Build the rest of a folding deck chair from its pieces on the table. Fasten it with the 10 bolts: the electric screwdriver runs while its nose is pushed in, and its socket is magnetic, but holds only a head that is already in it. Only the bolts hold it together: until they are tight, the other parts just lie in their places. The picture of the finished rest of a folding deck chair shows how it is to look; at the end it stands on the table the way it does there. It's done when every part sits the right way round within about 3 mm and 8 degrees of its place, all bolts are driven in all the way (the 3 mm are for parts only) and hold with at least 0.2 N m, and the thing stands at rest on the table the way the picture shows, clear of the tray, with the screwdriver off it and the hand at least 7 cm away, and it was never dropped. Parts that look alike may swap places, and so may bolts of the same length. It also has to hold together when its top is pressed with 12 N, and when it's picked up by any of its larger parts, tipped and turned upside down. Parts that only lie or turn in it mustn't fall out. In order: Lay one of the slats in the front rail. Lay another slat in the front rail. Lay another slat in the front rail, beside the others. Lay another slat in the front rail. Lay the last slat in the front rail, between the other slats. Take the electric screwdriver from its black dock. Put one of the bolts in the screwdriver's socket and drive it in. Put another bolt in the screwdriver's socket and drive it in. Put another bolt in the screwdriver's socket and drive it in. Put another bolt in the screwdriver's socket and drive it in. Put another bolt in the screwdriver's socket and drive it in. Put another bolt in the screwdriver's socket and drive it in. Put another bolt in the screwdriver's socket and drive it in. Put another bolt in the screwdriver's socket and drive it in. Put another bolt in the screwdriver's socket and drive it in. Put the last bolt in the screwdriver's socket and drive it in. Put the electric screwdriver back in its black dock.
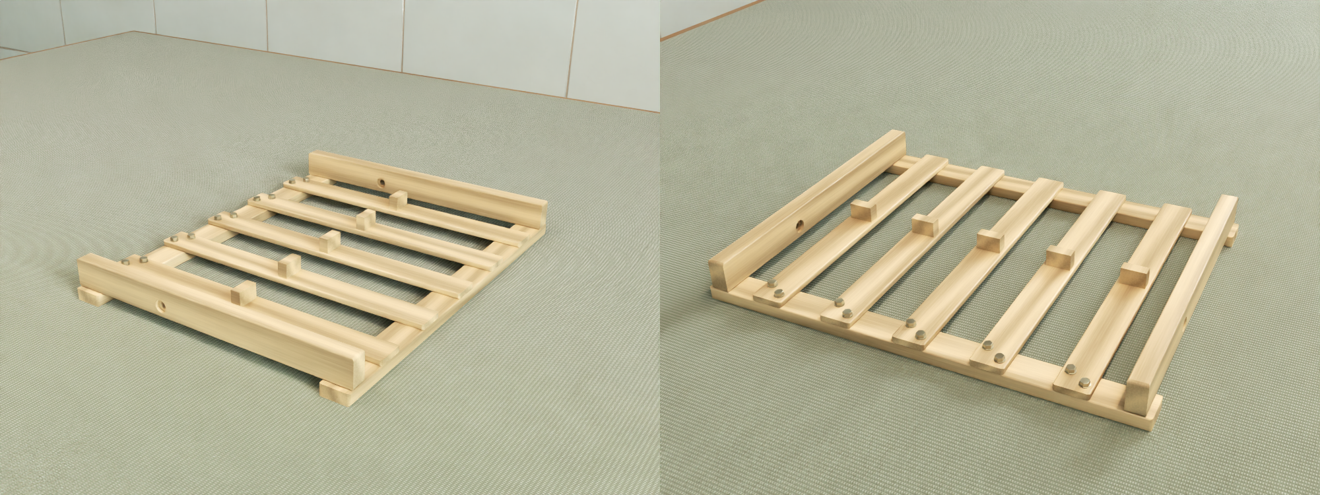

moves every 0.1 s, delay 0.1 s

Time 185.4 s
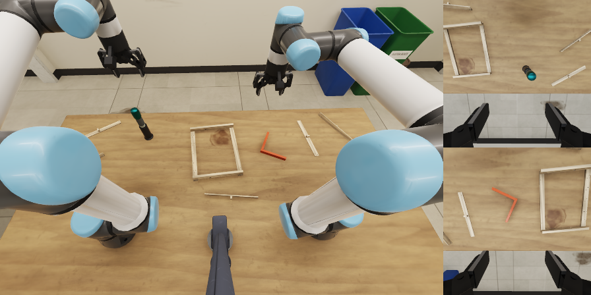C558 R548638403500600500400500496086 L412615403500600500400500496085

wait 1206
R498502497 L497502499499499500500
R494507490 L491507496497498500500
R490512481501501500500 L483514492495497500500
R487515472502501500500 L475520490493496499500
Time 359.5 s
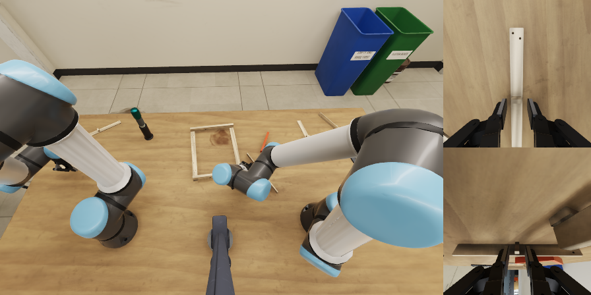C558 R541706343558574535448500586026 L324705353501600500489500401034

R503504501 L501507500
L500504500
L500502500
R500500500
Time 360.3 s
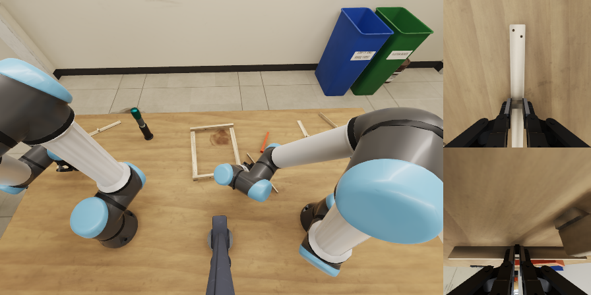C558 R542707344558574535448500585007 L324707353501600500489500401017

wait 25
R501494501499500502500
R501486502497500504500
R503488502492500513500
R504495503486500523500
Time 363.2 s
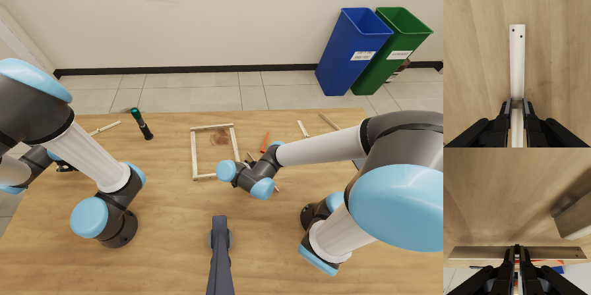C558 R542704344553578532448501585007 L324707353501600500489500401017

R506500503482500529500
R506501503480500532500
R506500503480500534500
R506499504480500534500
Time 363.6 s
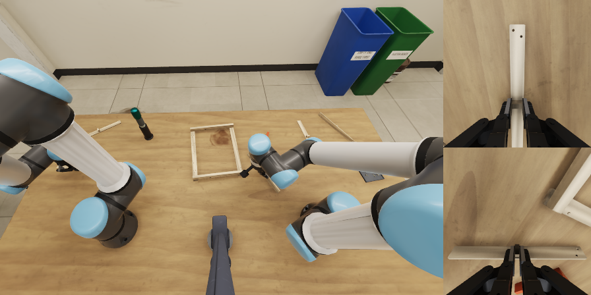C558 R545704345513599507448501585007 L324707353501600500489500401017

R505499504480500533500
R504499503480500533500
R505498503480500532500
R505498503480500531500
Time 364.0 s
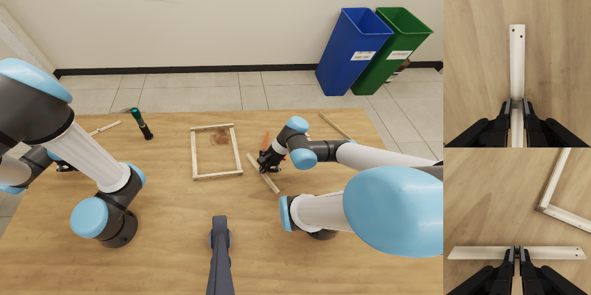C558 R547703347459588475448500585007 L324707353501600500489500401017

R505498503482500527500
R504498502485500523500
R503500502489500517500
R503503501491499513500
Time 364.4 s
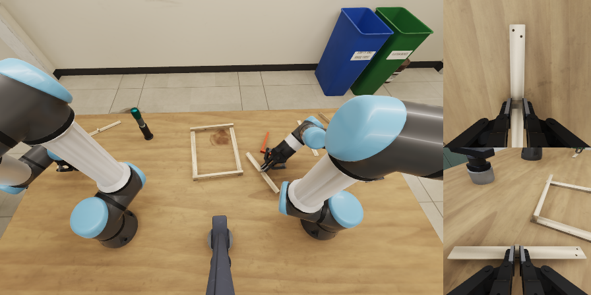C558 R549702348434564460448500586007 L324707353501600500489500401017

R502507500494499508500
R501510500
R500508499
R501505500500500500500
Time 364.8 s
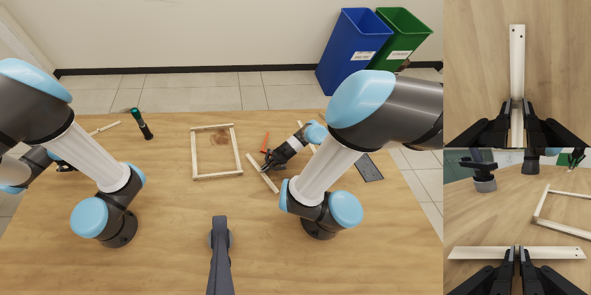C558 R550705349428554456448500585007 L324707353501600500489500401017

R501502500
R500502500
R499502500
hold
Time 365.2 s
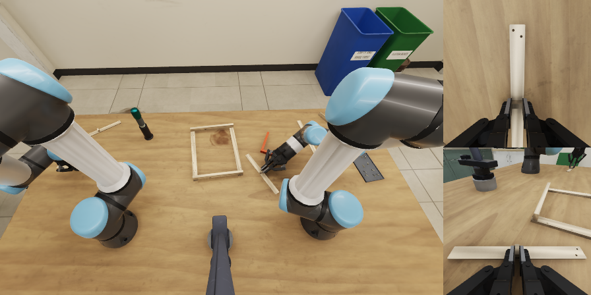C558 R550706349428554456448500585007 L324707353501600500489500401017

R499501500
R500501500500500500519
R500501500
hold
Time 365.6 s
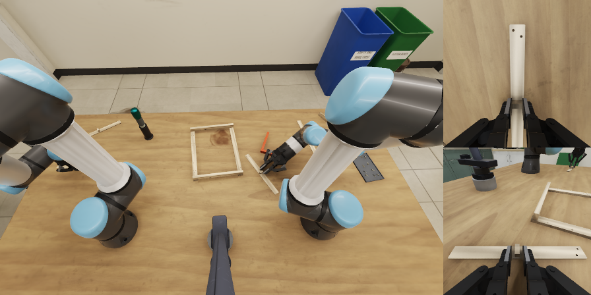C558 R549707349428554456448500585026 L324707353501600500489500401017

hold
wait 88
R501498501
R506492502
R509485505500501499500
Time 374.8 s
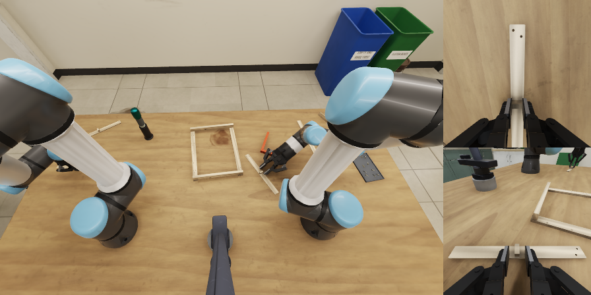C558 R550706349428554456448500585026 L324707353501600500489500401017

R506477509501504498500
R498476516502509495508
R486487529504518489500
R477497538506526484500
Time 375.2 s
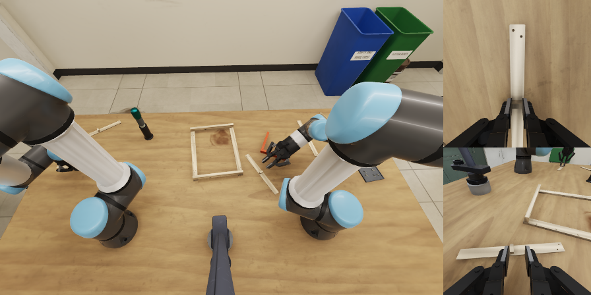C558 R551697355428560465457501590026 L324707353501600500489500401017

R477500534505529482500
R482499529504531481500
R489500522503531481500
R494500514501532481500
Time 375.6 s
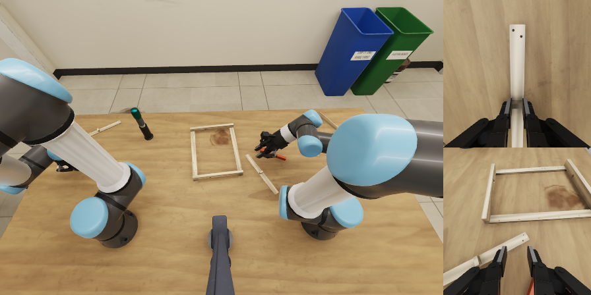C558 R542697369440580497498503600034 L324707353501600500489500401017

R500500505498532482500
R504500495496531482500
R507501484494531482500
R508500474492531483500
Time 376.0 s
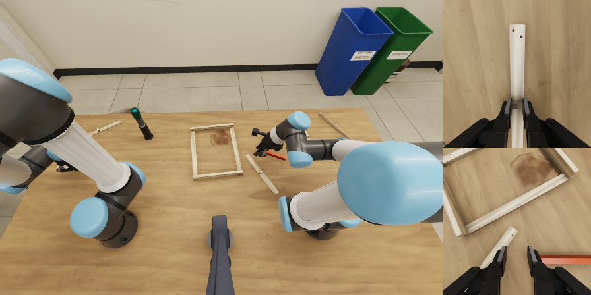C558 R542697369468594514543502590034 L324707353501600500489500401017

R508500465490529485500
R507500461489526487500
R507501465489521489500
R505501473491516492500
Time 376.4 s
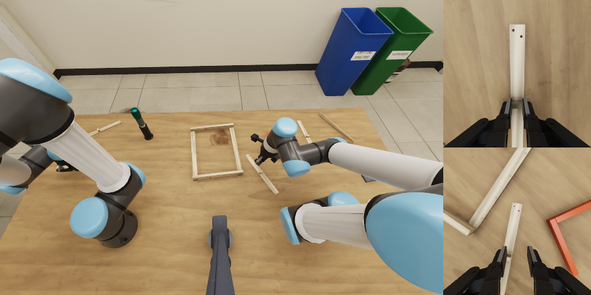C558 R546697355493599508576500565034 L324707353501600500489500401017

R503501480493511495500
R502500486495507497500
R501500493497504498500
hold
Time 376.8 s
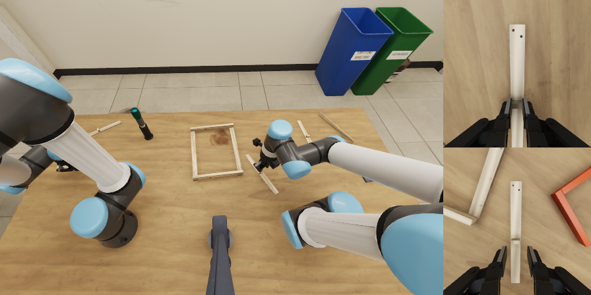C558 R547697347500600501585500552034 L324707353501600500489500401017

hold
hold
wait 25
R500501500
R500507500
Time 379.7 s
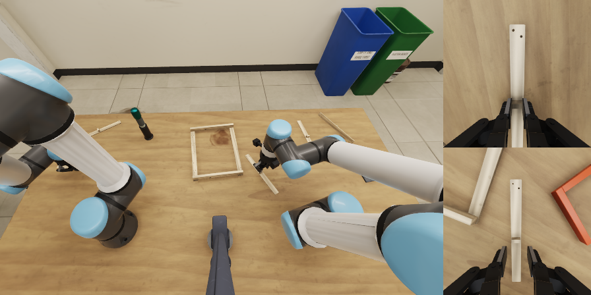C558 R547698347501600500585500552034 L324707353501600500489500401017

R499513499
R499514499
R499513500
R499511500
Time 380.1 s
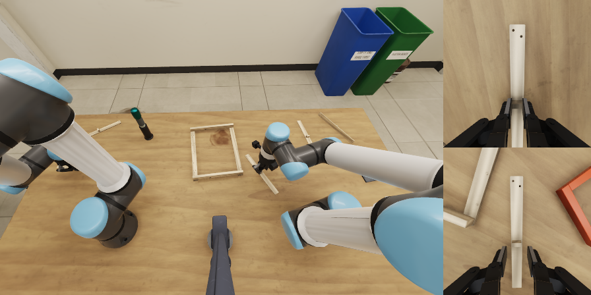C558 R547702347501600500585500552034 L324707353501600500489500401017

R499510500
R500509500
R500507500
R500504500
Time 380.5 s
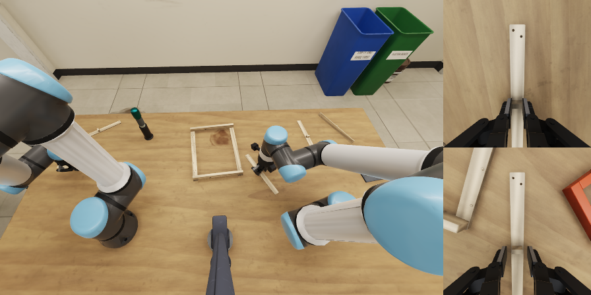C558 R546706347501600500585500552034 L324707353501600500489500401017

hold
hold
R500500500500500500466
hold
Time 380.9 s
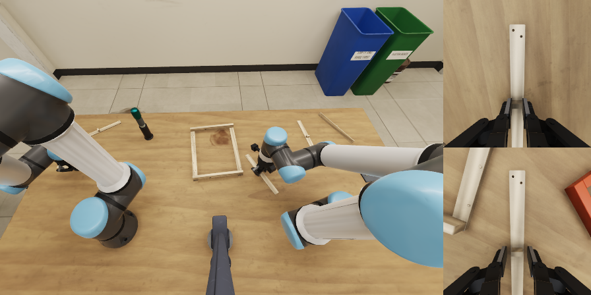C558 R546707347501600500585500552034 L324707353501600500489500401017

hold
hold
hold
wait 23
R500498500
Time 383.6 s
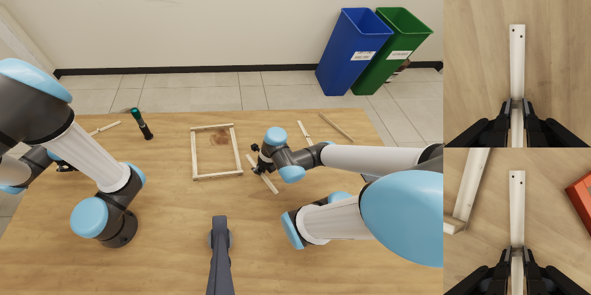C558 R546708347501600500585500552017 L324707353501600500489500401017

R500489500
R499478500500499500500
R494467500500496500500
R485464502499491500500
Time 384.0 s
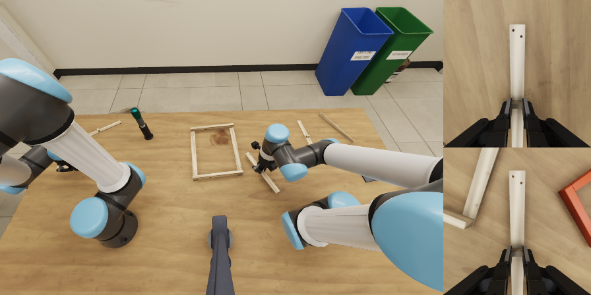C558 R546701347500600500585500553017 L324707353501600500489500401017

R469474504499481500500
R456489505499472500500
R451498505500468500500
R449500506500467501500
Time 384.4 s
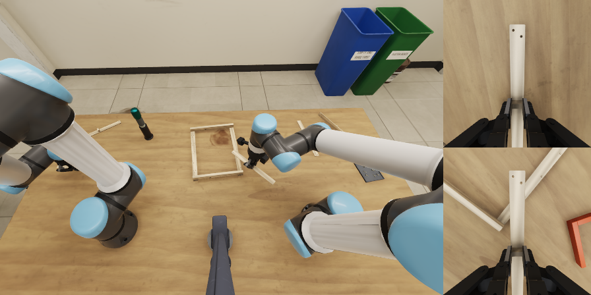C558 R531692348501600500564499577017 L324707353501600500489500401017

R448501507500467501500
R447501507500467501500
R452500505500471502500
R457500504500474502500
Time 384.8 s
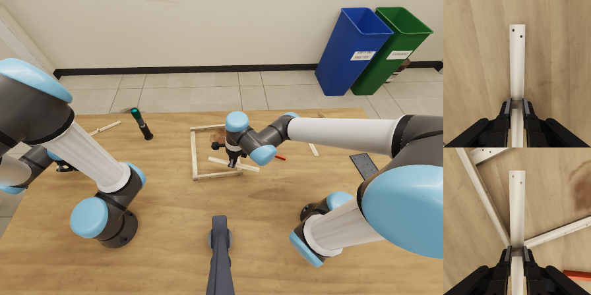C558 R509692351502600501520499598017 L324707353501600500489500401017

R465503503500479501500
R472508503500483501500
R480515502500488501500
R487520501500493501500
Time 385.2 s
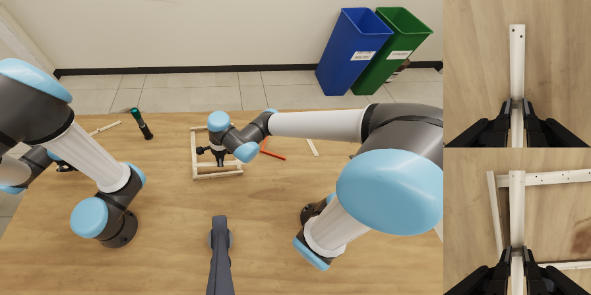C558 R496694352501600501491499600017 L324707353501600500489500401017

R493520500500497501500
R498516500
R500509501
hold
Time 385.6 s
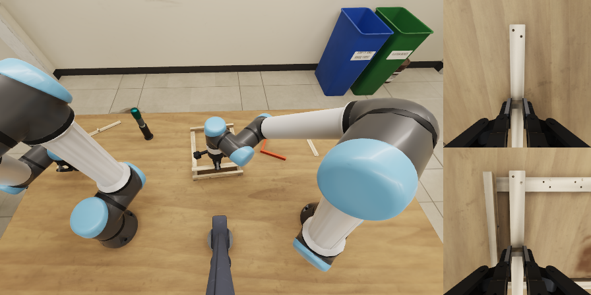C558 R493701352500600500487500599017 L324707353501600500489500401017

hold
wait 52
R500500499
R500502499
R501503498
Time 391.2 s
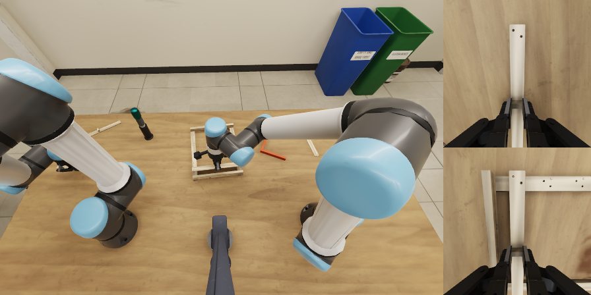C558 R493702352500600500487500599017 L324707353501600500489500401017

R501503499
R500502500
R500502500
R500501499
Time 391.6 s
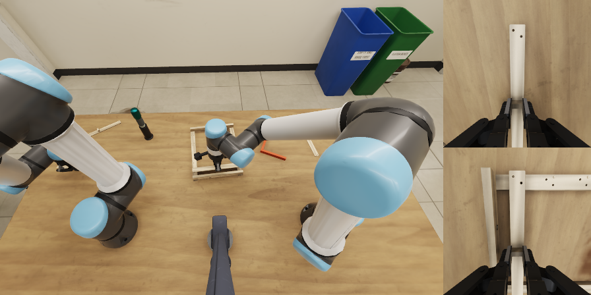C558 R493703352500600500487500599017 L324707353501600500489500401017

R500501499
R500502499
hold
R500501499
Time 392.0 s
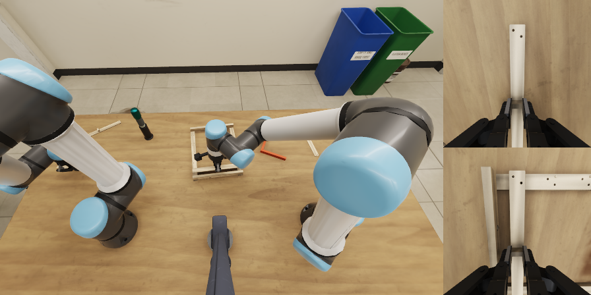C558 R493704352500600500487500599017 L324707353501600500489500401017

hold
R500501500
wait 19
R499501500
R499502500
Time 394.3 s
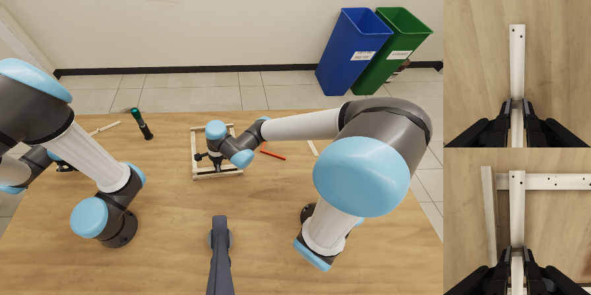C558 R493704352500600500487500599017 L324707353501600500489500401017

R500503500
R500502500
R500502500
R500502500
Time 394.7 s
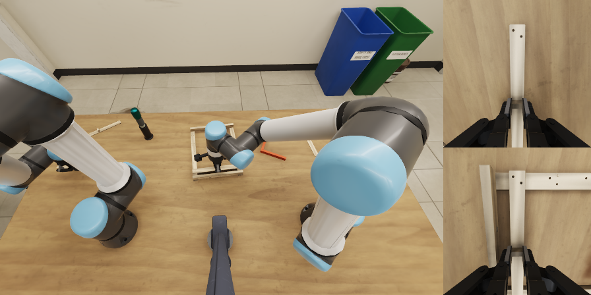C558 R493705352500600500487500599017 L324707353501600500489500401017

R500503500
hold
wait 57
R500502500500500500514
R500502500500500500508
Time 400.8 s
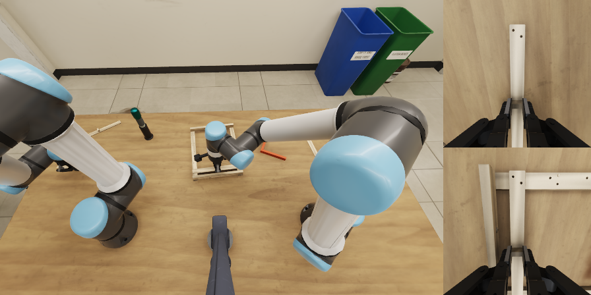C558 R493705352500600500487500599017 L324707353501600500489500401017

R500500500
hold
hold
hold
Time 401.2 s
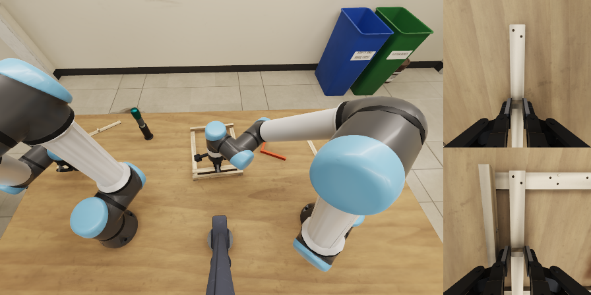C558 R493705352500600500487500599025 L324707353501600500489500401017

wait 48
R500498500 L500498500
R500490499 L500490499
R500480499 L501479499
R502470501500499500500 L505468500500503500500
R508464504500496500500 L513463501500507500500
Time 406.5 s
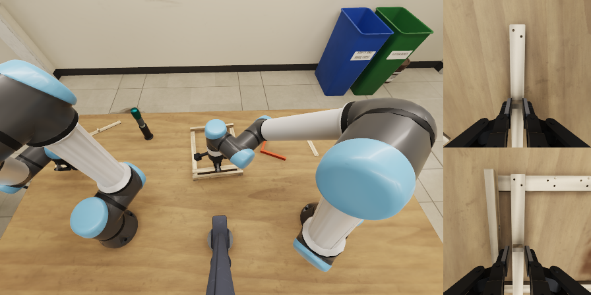C558 R493701351500600501487499599025 L324703352501600500489500401017

R525474509500491499500 L530475502500515500500
R541488515500485499509 L545489503500522500500
R550498519499482499500 L553497505499526500500
R551500520499481500500 L553500506499526499500
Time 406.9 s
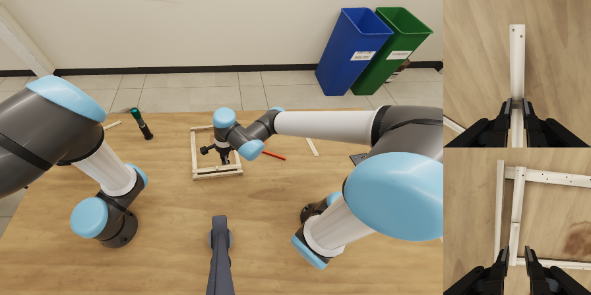C558 R506690356500600501471499596035 L339692353500600500463500407017

R549501519500481499500 L553501504500526499500
R550501519500481499500 L554500503500527499500
R550501519500482499500 L552499502500527499500
R551500519500482499500 L552499501500527499500
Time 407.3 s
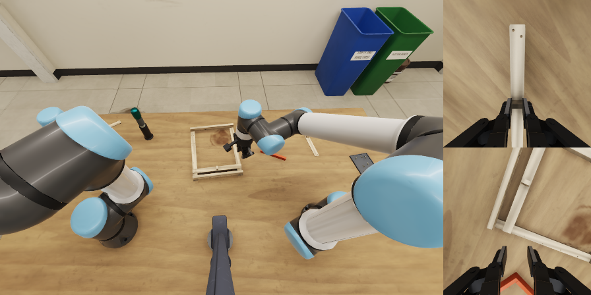C558 R525690364499600500448500585034 L359692355499600500434500425017

R550499519500481499500 L553499503500527499500
R548499520500481499500 L554500505500526499500
R547500520501482498500 L554500505500526499500
R550501520501481498500 L555499505500527499500
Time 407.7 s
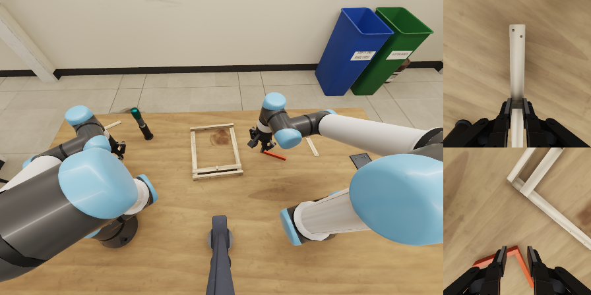C558 R545690372499600499427499568034 L382692356499600499410499456017

R549502520500481499500 L553499504500526498500
R548503521500482499500 L553499504500526498500
R549503521500482499500 L553501504500527499500
R549502521500481499500 L552502504500527499500
